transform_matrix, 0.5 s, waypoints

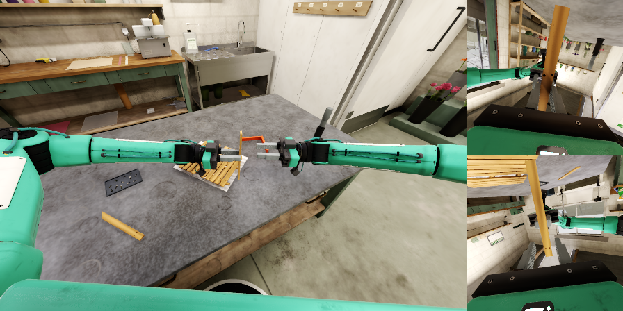R 554 -68 231, 0 100 0, -100 0 0, 40. L 554 11 203, 0 -100 -1, 100 0 0, 21. Base. Camera 138 4 601, 72 4 -69, 5 -100 0
right matrix: -0.001 -1.000 -0.003 0.554 0.001 -0.003 1.000 -0.068 -1.000 0.001 0.001 0.231; gripper: 0.040
left matrix: 0.003 1.000 0.002 0.554 0.009 0.002 -1.000 0.011 -1.000 0.003 -0.009 0.203; gripper: 0.021
base: 0.000 0.000 0.000

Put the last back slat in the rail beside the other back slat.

right matrix: -0.008 -1.000 -0.004 0.554 -0.007 -0.003 1.000 -0.019 -1.000 0.008 -0.007 0.275
left matrix: 0.002 1.000 0.003 0.555 0.010 0.003 -1.000 0.011 -1.000 0.002 -0.010 0.203; gripper: 0.000
